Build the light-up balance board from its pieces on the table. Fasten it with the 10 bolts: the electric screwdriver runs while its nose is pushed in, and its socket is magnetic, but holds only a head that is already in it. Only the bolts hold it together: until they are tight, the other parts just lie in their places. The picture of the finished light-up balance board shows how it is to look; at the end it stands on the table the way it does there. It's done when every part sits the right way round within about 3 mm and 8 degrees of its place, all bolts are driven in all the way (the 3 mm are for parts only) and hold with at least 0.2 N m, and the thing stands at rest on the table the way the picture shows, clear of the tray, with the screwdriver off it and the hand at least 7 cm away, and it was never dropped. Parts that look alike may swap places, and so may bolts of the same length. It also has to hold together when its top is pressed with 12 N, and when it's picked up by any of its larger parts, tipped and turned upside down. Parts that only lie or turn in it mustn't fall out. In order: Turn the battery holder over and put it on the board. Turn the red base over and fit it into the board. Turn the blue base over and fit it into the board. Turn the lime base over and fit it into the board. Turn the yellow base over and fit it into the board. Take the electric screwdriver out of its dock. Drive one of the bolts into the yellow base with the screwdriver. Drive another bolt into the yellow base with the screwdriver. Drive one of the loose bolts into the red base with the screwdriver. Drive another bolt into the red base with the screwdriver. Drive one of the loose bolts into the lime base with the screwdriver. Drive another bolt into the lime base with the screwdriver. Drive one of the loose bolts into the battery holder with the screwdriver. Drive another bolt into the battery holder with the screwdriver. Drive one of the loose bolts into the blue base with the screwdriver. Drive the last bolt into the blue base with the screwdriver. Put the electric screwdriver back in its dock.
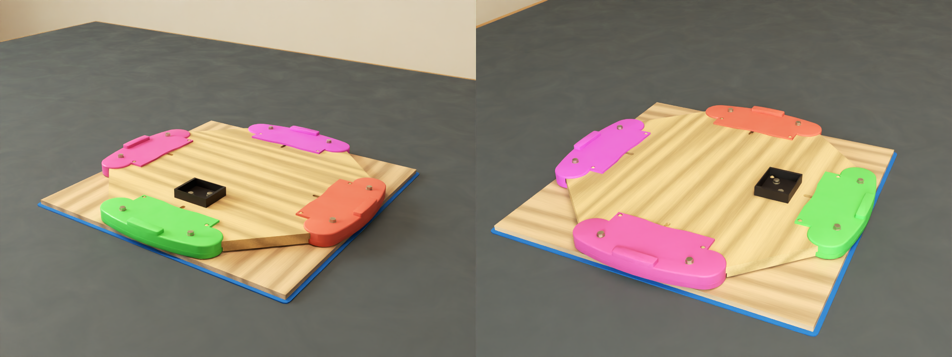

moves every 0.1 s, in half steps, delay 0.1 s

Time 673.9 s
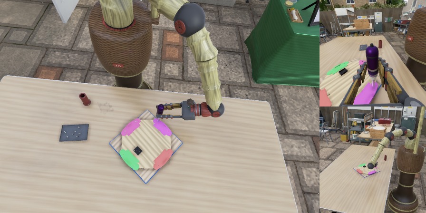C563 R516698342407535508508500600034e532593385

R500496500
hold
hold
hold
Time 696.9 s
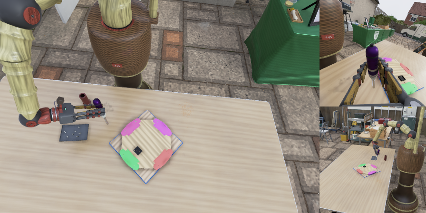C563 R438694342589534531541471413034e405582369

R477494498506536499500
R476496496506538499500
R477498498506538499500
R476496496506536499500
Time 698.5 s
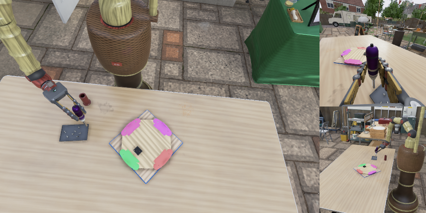C563 R412695334570532436435491425034e382571395

R467496490507538496500
R466496488507538496500
R468498489507534496500
R473502492507530496500
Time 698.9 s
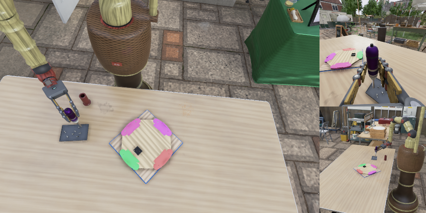C563 R406695332553534423419496442034e382569397

R478508493505526497500
R487512497503518497500
R494512500502510500500
R500510498
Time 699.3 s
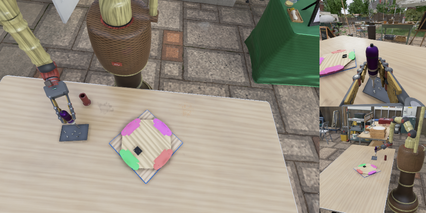C563 R401698330541536416410500456034e383569398

R502506500
hold
hold
hold
hold
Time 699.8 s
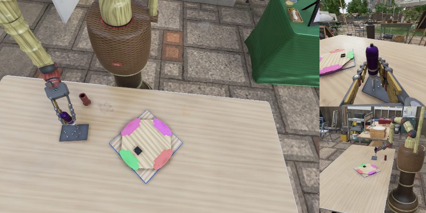C563 R401700330540536416410500457034e383571397

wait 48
R501496504
R500500506498502499500
R498504509
R499506511
R500504508
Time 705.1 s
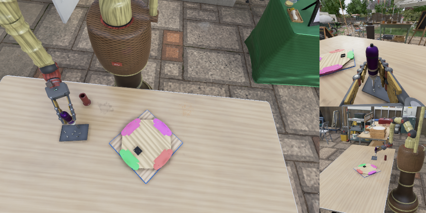C563 R401701331540535415410500457034e382572398

R501504504
R502504501
R502504501
R503502503
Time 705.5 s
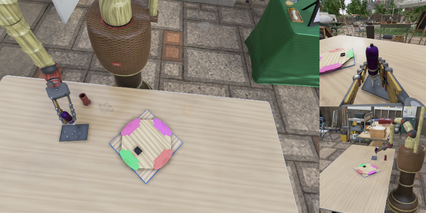C563 R400703331540535415410500457034e381575398

R503500503
R500498502500498502500
R497498503
R488498503500496500500
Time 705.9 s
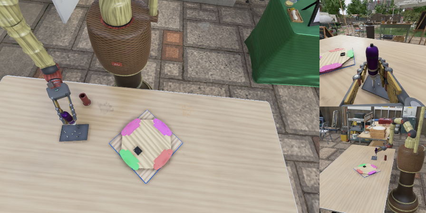C563 R400703331541535416410500457034e381575398

R484498502500494500500
R482498500500494502500
R482498500500494502500
R484500504500494502500
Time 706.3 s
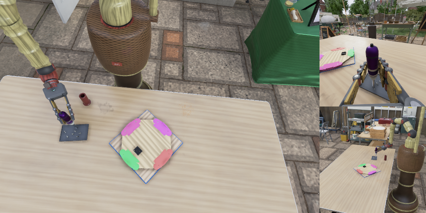C563 R397703331544535417411500454034e379576399

R482500502500494502500
R480498503500494502500
R480498503500494502500
R482500502500494502500
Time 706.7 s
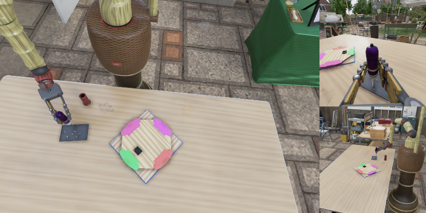C563 R393703332547535419414500449034e376576400

R482500502500494502500
R484498504500494502500
R484498502500494502500
R482498502500494502500
